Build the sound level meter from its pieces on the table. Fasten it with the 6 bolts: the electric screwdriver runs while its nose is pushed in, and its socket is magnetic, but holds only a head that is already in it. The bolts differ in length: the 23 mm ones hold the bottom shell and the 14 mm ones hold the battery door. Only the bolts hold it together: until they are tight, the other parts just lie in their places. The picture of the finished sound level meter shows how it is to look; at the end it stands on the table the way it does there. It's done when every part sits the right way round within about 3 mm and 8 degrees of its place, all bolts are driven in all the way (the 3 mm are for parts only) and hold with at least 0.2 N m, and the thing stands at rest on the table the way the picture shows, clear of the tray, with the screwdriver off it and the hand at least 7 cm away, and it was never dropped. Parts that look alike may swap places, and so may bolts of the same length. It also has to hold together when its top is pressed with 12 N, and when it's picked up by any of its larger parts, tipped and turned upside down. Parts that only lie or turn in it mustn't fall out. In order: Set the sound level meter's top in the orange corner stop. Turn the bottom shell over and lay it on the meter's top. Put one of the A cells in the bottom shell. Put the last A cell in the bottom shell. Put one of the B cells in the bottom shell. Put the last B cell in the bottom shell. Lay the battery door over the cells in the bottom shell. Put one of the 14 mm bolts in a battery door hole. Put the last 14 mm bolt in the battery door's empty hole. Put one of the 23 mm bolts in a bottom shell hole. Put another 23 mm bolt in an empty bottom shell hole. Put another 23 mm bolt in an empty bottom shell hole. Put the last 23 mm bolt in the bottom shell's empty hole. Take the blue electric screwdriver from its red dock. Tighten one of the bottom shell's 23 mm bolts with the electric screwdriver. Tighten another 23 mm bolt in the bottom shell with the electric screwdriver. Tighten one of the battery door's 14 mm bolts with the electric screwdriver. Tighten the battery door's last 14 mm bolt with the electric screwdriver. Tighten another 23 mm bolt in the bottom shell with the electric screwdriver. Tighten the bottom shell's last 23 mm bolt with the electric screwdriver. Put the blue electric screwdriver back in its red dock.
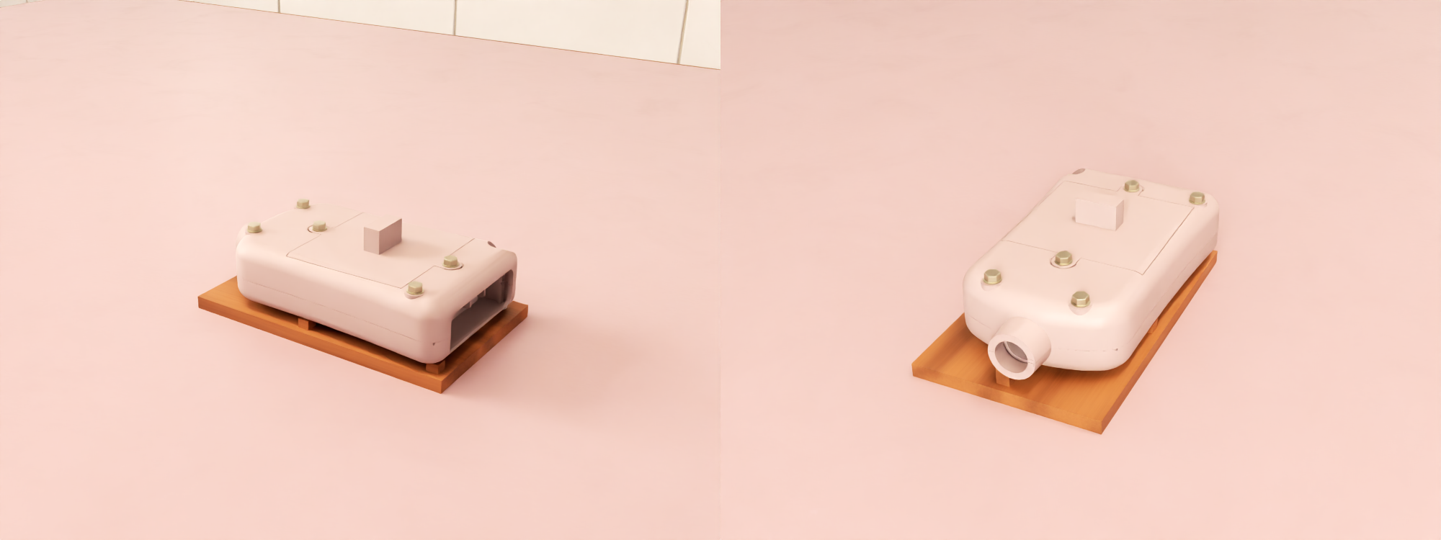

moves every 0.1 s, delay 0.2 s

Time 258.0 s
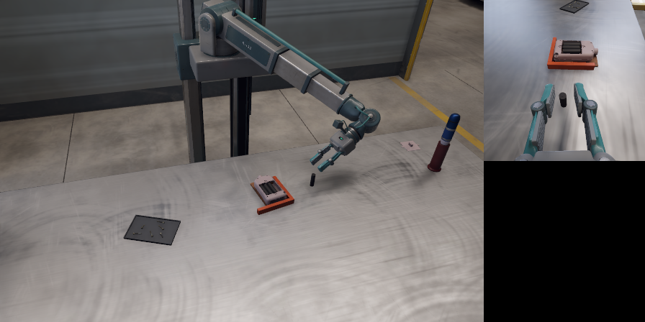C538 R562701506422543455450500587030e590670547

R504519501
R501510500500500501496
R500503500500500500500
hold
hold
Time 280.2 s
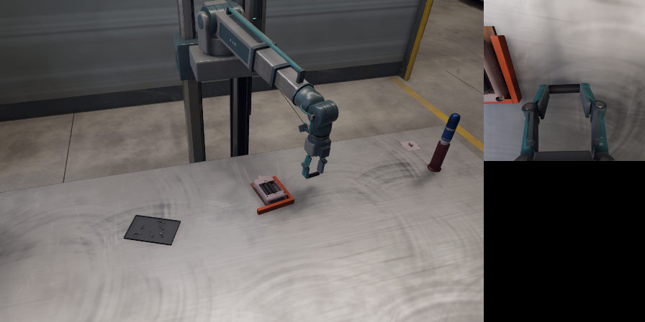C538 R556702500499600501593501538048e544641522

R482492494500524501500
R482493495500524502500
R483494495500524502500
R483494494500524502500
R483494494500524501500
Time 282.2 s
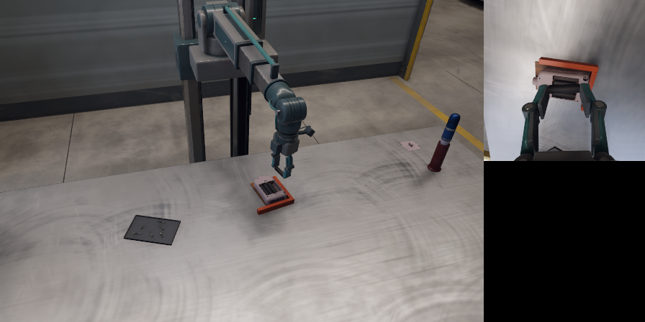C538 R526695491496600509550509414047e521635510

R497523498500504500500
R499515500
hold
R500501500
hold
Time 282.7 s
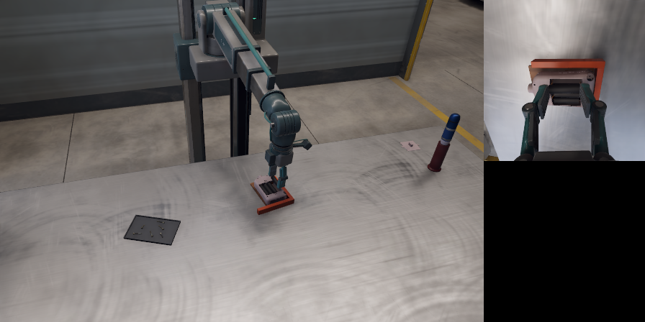C538 R524703490497600509543510410047e519642509

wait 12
R501502500
R501505501501500501500
R501507500
R501508500
R500507500501500500500
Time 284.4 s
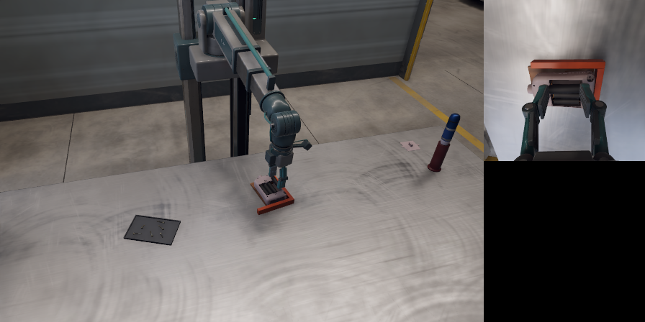C538 R525704490496599510543510410047e520643509

R500506500
hold
R500502498
R501501498
R501501498
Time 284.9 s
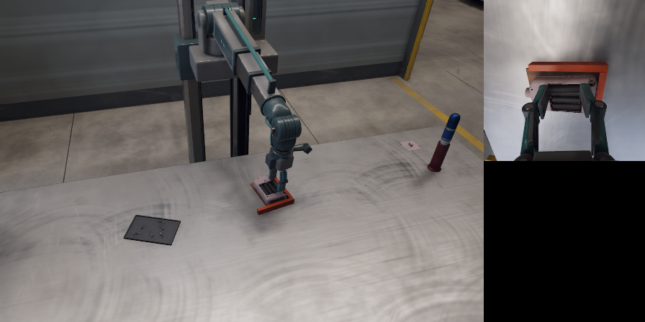C538 R525707490496599511543511410047e520645508

R501501499498500499500
R501501500495500498500
R500502500493500497500
R500503500492500496500
R500503500494500497500
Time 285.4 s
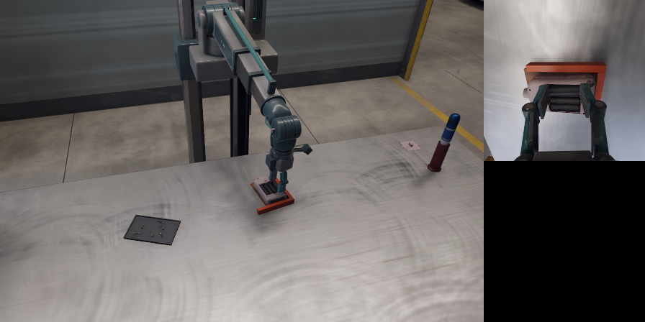C538 R525707489497600508543508410047e519646510

R500503500
R501503499
R501503499
hold
hold
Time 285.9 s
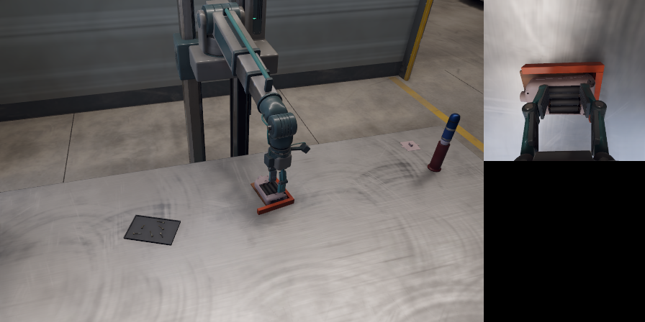C538 R525708489500600501543501410047e518646513

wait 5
R501502499500500500515
R501502499500500500513
hold
hold
R500498500
R500492500
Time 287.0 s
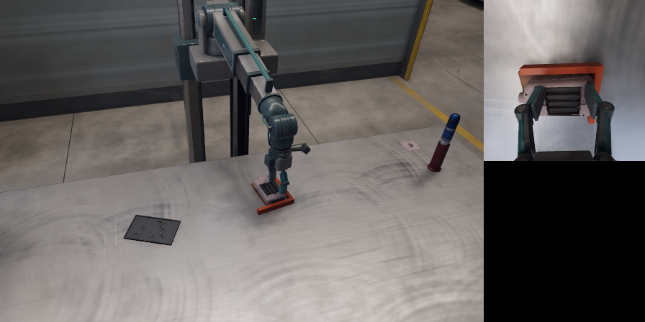C538 R525709489500600501543501410061e518646513

R500486501
R500483501
R500484501500500500505
R500490501
hold
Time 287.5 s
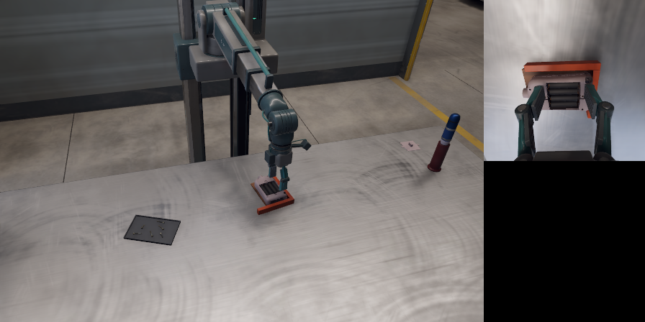C538 R525704489500600501543501410061e518642513

hold
R500500500500500500497
hold
hold
hold
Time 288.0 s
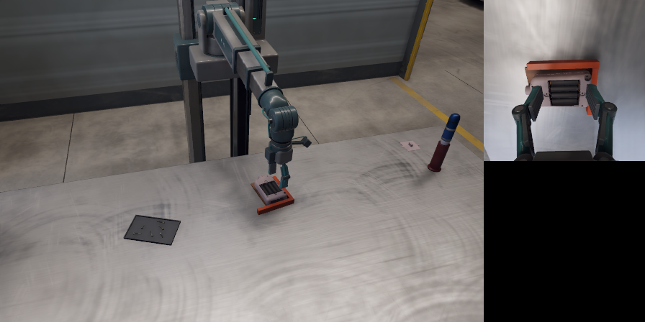C538 R525702490500600501543501410061e518641513

hold
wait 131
R501498500
R504490502500499500500
R511481505500497500497
R526477513500493500500
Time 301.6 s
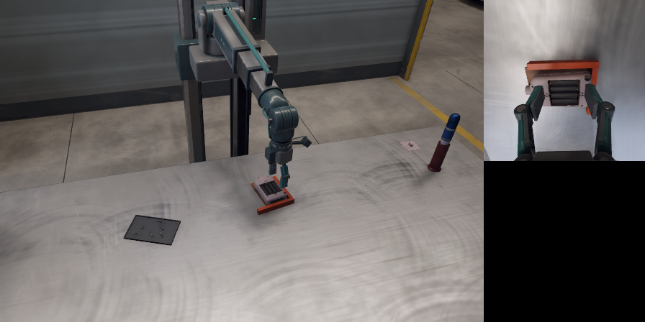C538 R526702490500600501543501410062e518640513

R541479520500489500494
R552486527500485500500
R557491530500484500497
R559496531500483500500
R561499531501483500497
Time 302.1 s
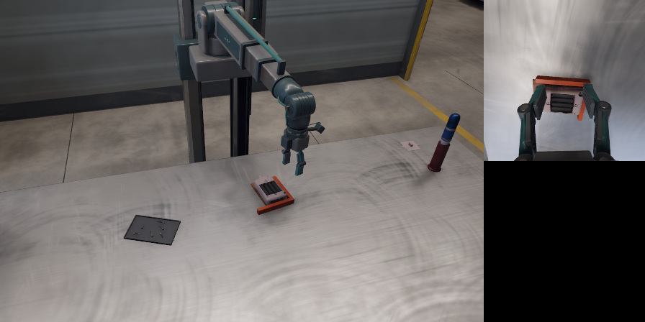C538 R542694498500600501557501418054e532634521

R561501530501483499500
R561501530501484499496
R560502531500484499500
R561503533500484500500
R561504533500483500500
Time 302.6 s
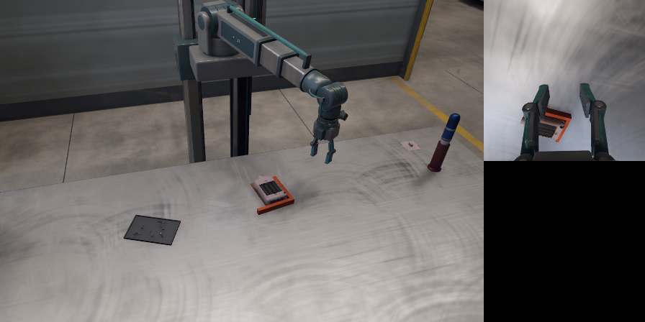C538 R568694512500600501576501434048e555634532

R561504533500483499495
R560504533500483499500
R560504533501483499500
R560504532501484500497
R561504530501484500494
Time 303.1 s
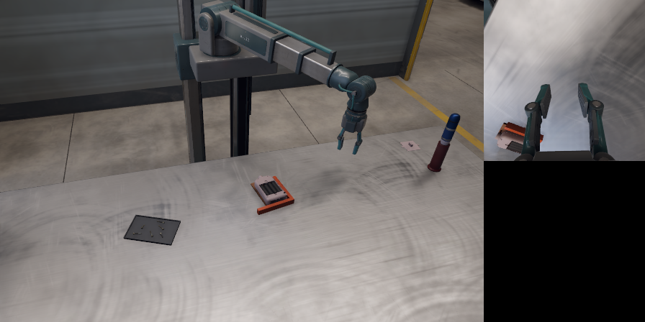C538 R594695526500600501590501456043e577635544

R561504529500484500500
R560504529500483499497
R560504530500483499500
R560504530501484499500
R559505530501484500500
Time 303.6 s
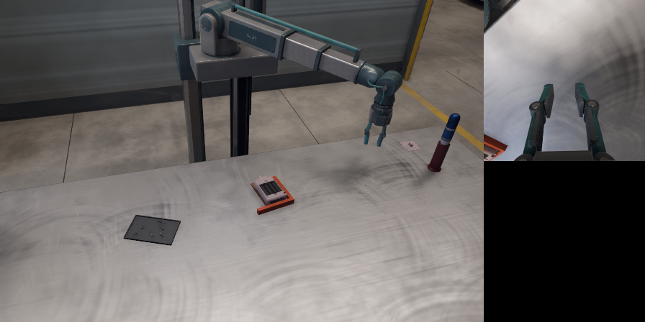C538 R621697539499600501598501479033e601637554

R557506529500484500495
R556507528500485500500
R554507527500486499500
R552509525500487499500
R548511523500487499496
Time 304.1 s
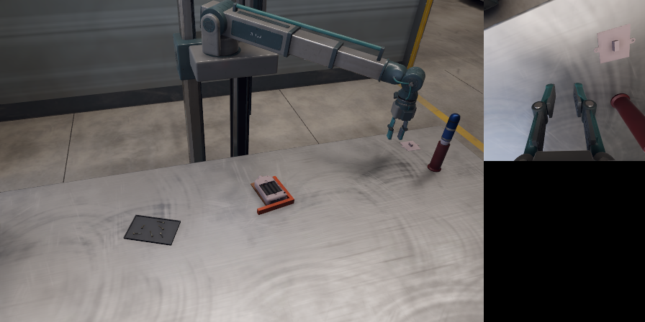C538 R646700552499600501600501502028e624640564

R544515521500488500500
R538518519501489500500
R527522513501492500500
R517522509
R508516504
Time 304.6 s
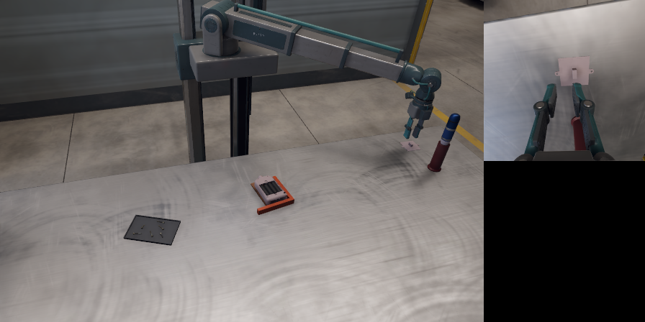C538 R664706561499600501598501519024e642646571

hold
hold
hold
hold
hold
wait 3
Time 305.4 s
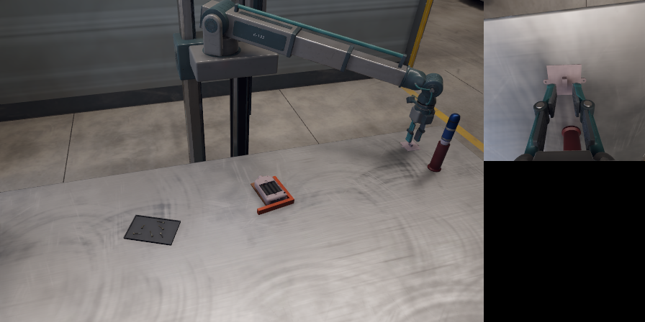C538 R666710562499600501598501521024e643649572

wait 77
R500504500
R500511501499499500500
R500516501
R501517502
R501512501
hold
R500502500
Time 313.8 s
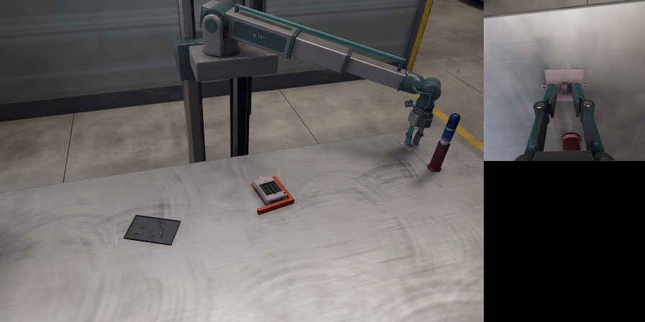C538 R666716563499600501598501522024e644654573

R500500500500500499488
hold
hold
hold
R500500500500500500489
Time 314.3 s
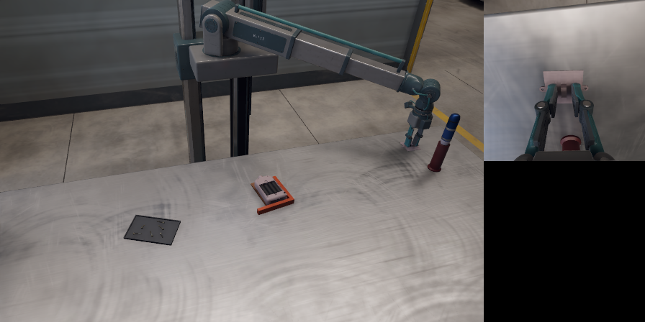C538 R666716563500600501598500521011e643654573

hold
hold
hold
hold
hold
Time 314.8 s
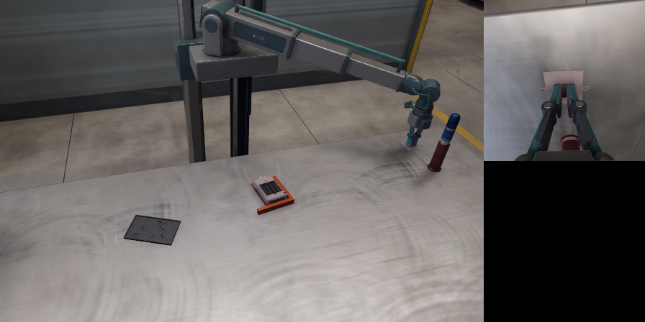C538 R666716563500600501598500522007e643654573

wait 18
R499494500
R499484501
R492473497500502500500
R481466490500506500500
R465469481500510501500
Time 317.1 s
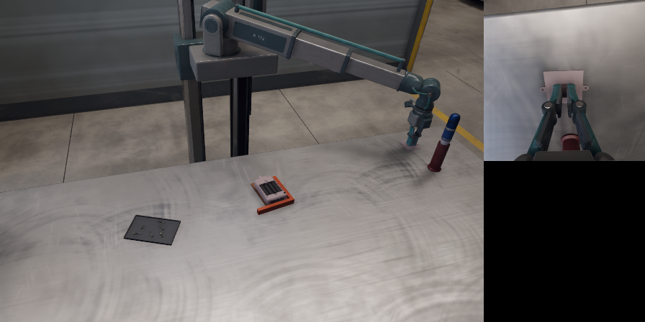C538 R666713563500600501598500521007e643650573

R453477475500513501500
R445485472500514501500
R442491471499515500500
R441493471499515500500
R441495471499516501500
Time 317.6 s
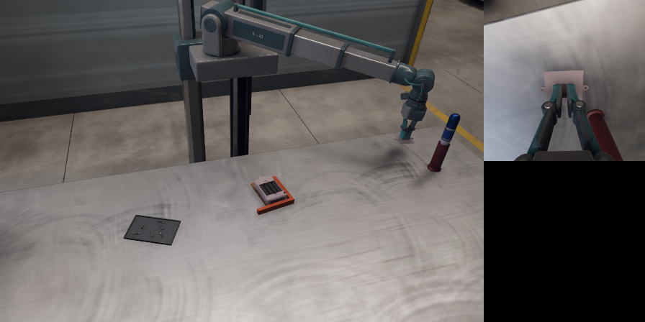C538 R649702554499600501600501506007e625642564

R442495471499516501500
R443496471499516501500
R442496471499515501500
R441496470500515501500
R441496470500516501500
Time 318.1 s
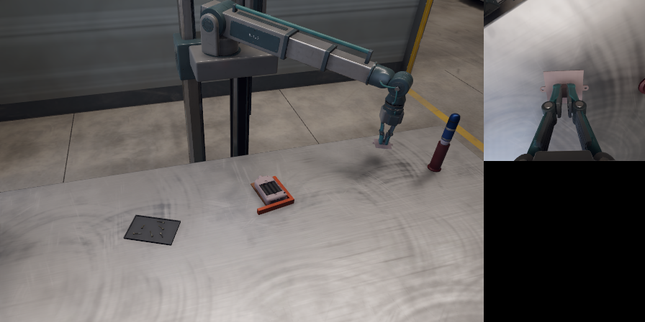C538 R623700541499600500598501482007e602640555

R442496469499516501500
R442496469499516501500
R441497469499515501500
R440497470500515501500
R439497472499516501500
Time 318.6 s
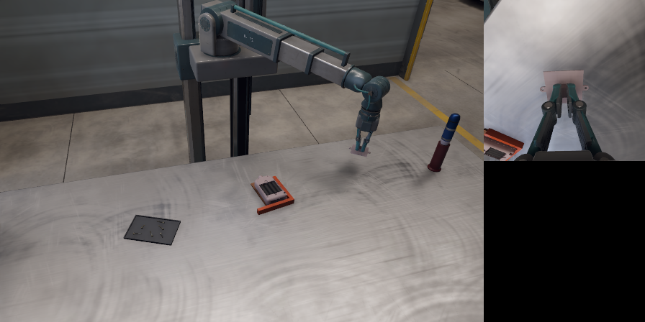C538 R598699527498600500591502459007e579638544

R439495472499516501500
R440494471499516501500
R441494470500515501500
R441496469500515502500
R441496469500516502500
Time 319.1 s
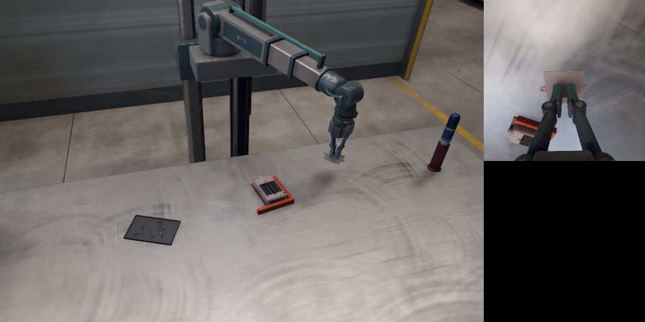C538 R572697514497600500579502439007e557636534

R441496470500516502500
R441496470500516501500
R442497470499515501500
R443498470499515501500
R443501470499516501500
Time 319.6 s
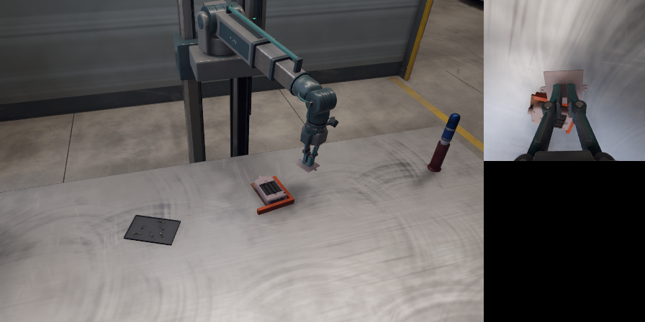C538 R547695501496600501563504422007e536635522

R445507472500515501500
R449514475500514501500
R461521482500510501500
R478526490
R491523496
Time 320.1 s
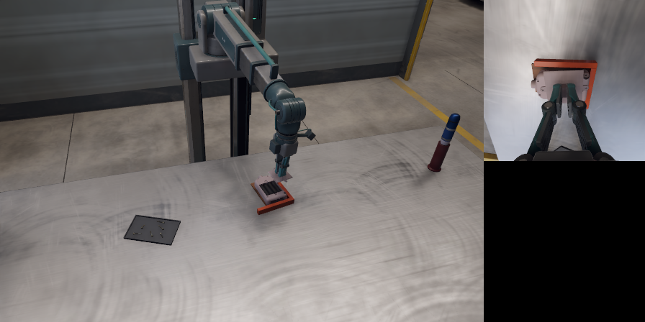C538 R523698489495600502544504410007e518638512

hold
R500505500
hold
hold
hold
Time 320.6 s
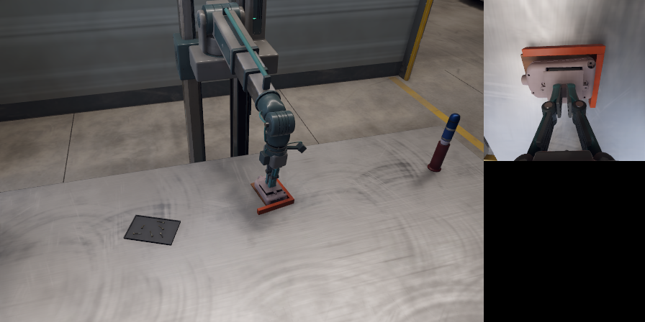C538 R519704487495600502541504409007e516643511

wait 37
R500501500
R499502500
R499504500
R499504500501500500500
R499504500
R499503500
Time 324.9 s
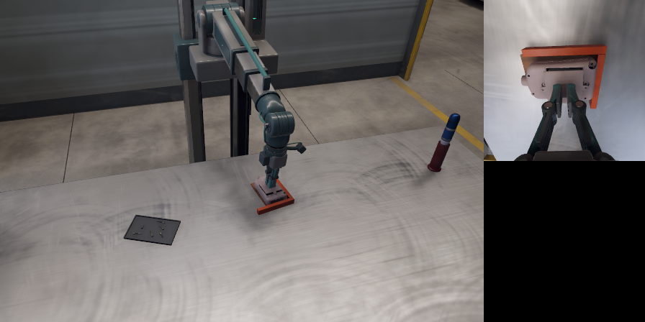C538 R519705487495600502542504409007e516644510

R500503500
hold
R501501500
R502501500
hold
R502501500
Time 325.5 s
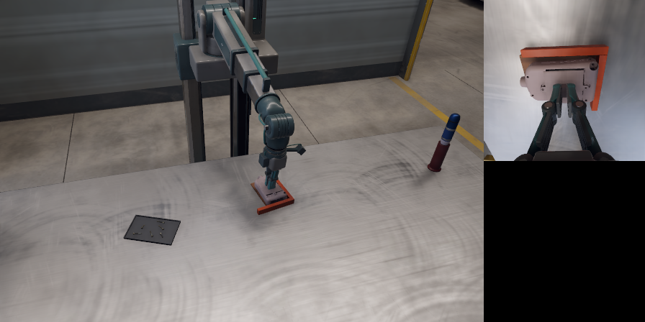C538 R519706487495600503541505409007e516645510

R502501499501500499500
R501502499502500497500
R501502499502500495500
R500502499
hold
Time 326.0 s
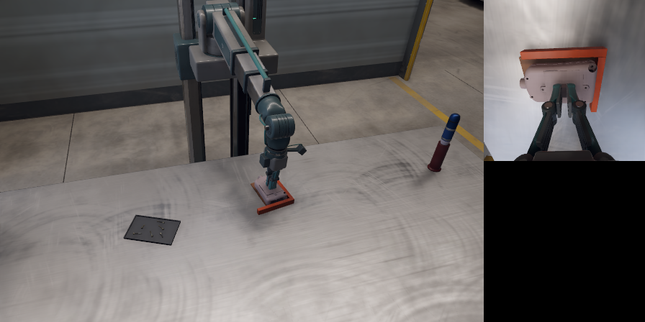C538 R520707487497600504542505409007e515645509

R501501499498500499500
R501502499497500499500
R501502499497500499500
R500501499498500499500
R500501499
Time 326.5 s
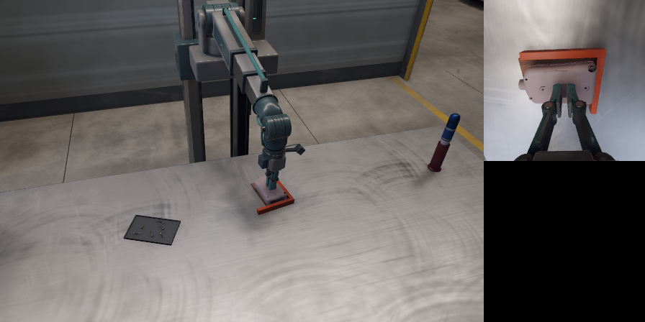C538 R520707487500600502542502409007e514645510

R499502498
R498502498
hold
R498502498
hold
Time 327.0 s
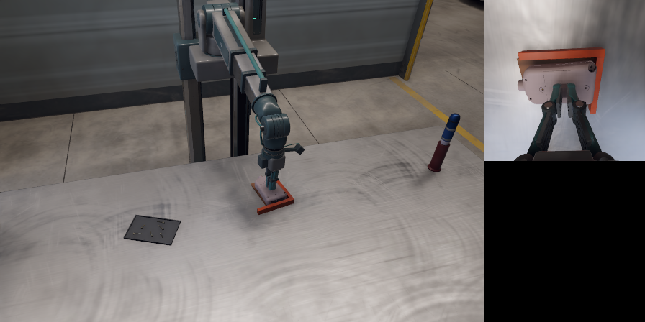C538 R520707487501600501542501409007e513645511

hold
R499502499
R500502500
hold
hold
R500502500
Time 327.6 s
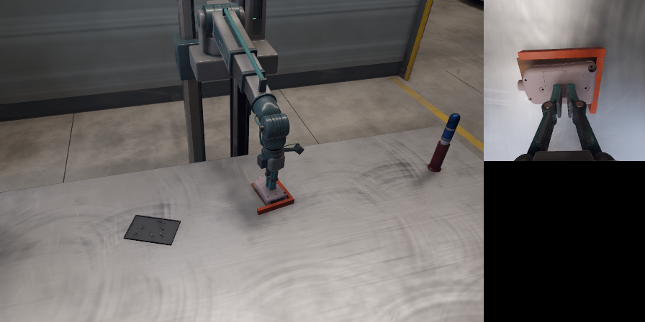C538 R520707487501600501542500409007e513645511

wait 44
R500502500500501500514
R500502500500501500509
hold
hold
hold
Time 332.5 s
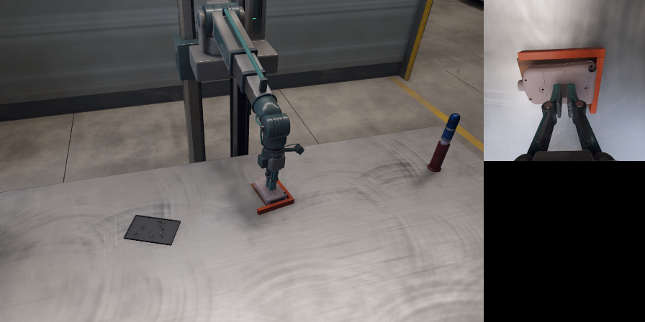C538 R520708487500600501541500409011e514646511

hold
R500497500500500500505
R499492500
R499487500500500500510
R500485501
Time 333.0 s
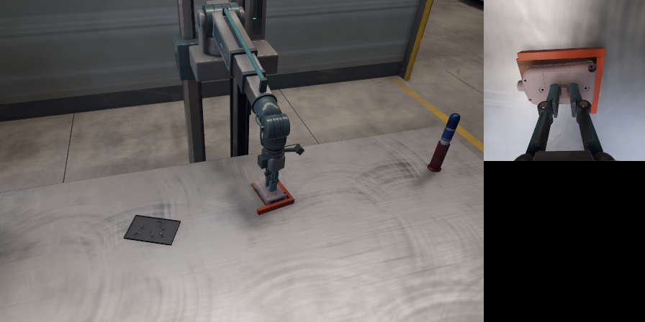C538 R520707487500600501541500409017e513645511

R501487501
hold
hold
hold
hold
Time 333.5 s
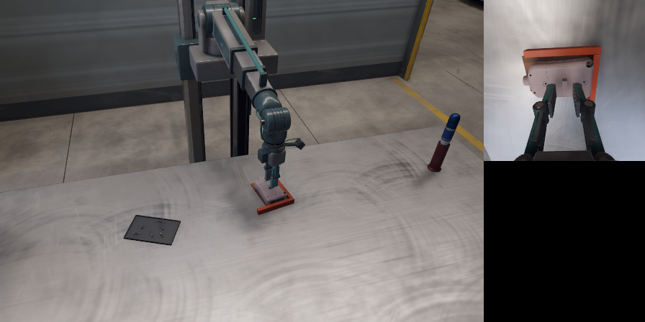C538 R520702487500600501541500409026e514641511

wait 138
R500494499
R500487499
R500481499
R500480499
R500485500
hold
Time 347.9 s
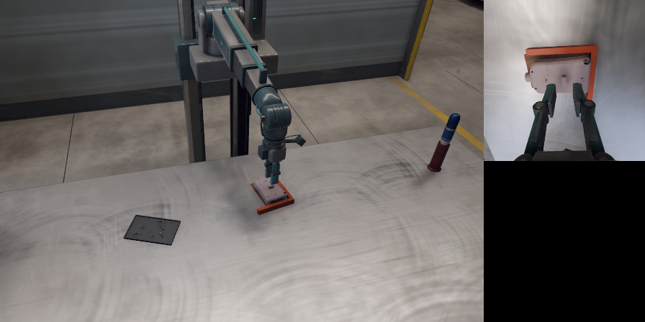C538 R520697487501600501541500409026e514637511

hold
hold
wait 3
B500498500
B500491500
B500480500
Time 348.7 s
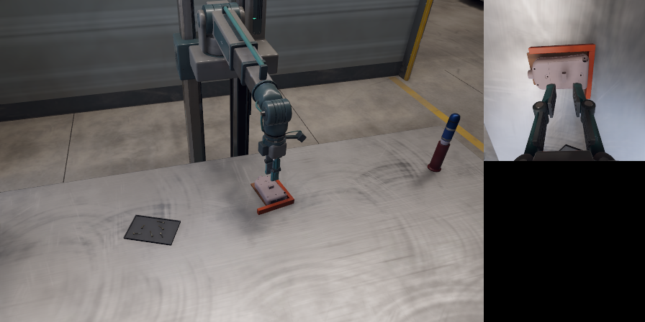C538 R520695487500600501541500409026e513635511

B500468500
B500457500
B500448500
B500441500
B500436500
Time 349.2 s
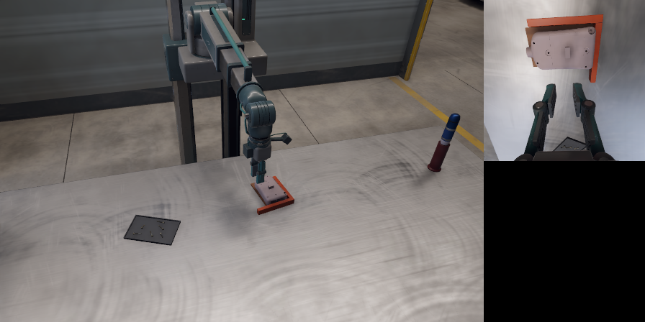C538 R503695482500600501541501409026e496635507

B500433500
B500431500
B500432500
B500435500
R500500500 B500441500
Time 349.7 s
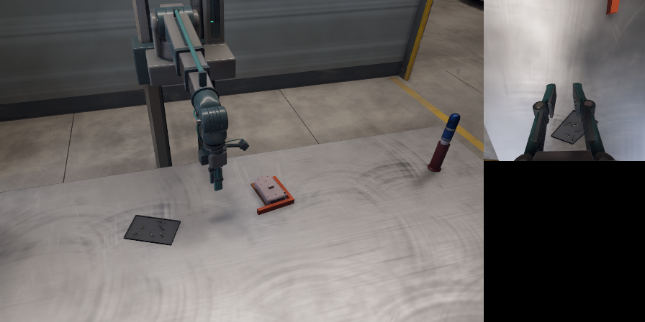C538 R468695473501600501541500409026e462635497

B500447500
B500456500
B500465500
B500476500
B500488500
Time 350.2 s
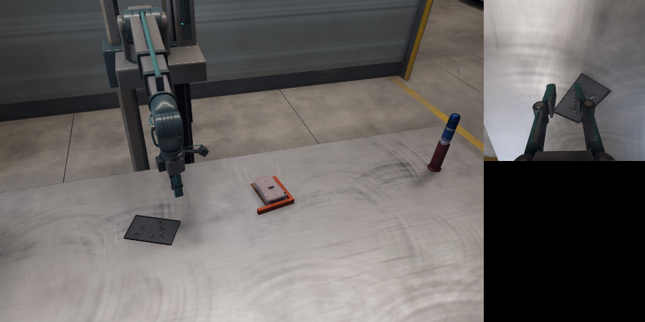C538 R443695466501600501541500409026e437635490

hold
hold
hold
hold
hold
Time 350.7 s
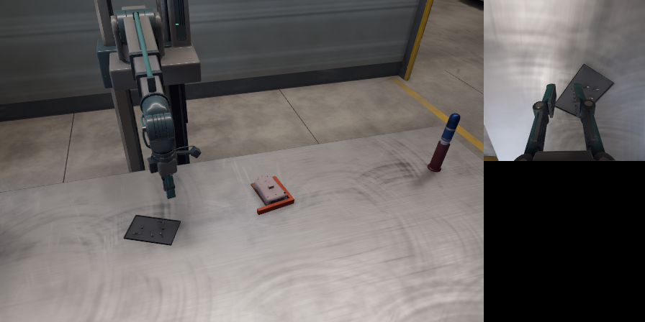C538 R440695465500600501541500409026e434635490

hold
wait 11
R500494500500498500500
R499486499500496500500
R498480499500491500500
R496481498500485500500
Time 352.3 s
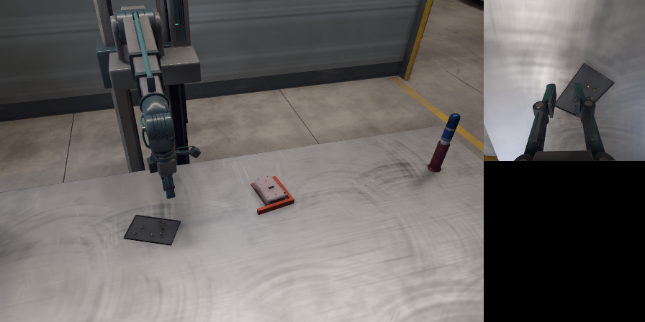C538 R440694465500600501542500409026e434633490

R496486497500480500500
R496491496500477500500
R496494496500476500500
R496496496500476500500
R496497497500476500500
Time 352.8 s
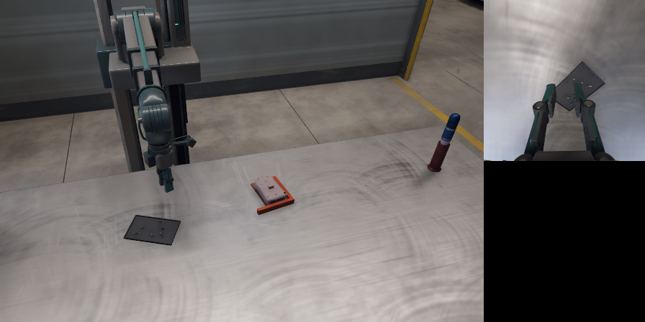C538 R439688464501600501563500423026e432628489

R496498496500476500500
R496499496500476500500
R496499496500476500500
R496500496500476500500
R496500496500476500500
